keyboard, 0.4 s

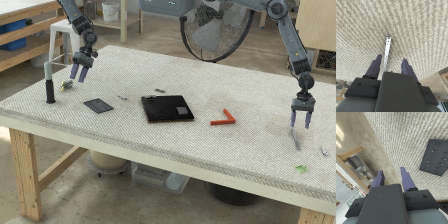R -410 730 1766, -26 82 -50, 55 55 62, 47. L 680 846 1610, -3 96 -27, 99 -1 -13, 57. Base. Camera 1663, 3 45 89, 100 -6 0

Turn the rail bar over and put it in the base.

L> a10 f4 s1 x12
